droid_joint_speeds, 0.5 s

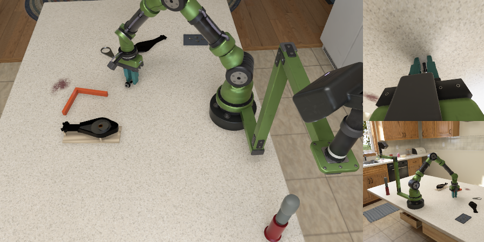R joints 16 37 -16 104 2 47 68, 374 -202 13, 0 0 -100, -87 50 -1, 20. Camera 249 765 891, -5 -64 -77, -100 8 0

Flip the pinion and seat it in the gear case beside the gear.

[-0.02, -0.12, -0.04, -0.01, -0.08, 0.15, -0.02, 0.79]
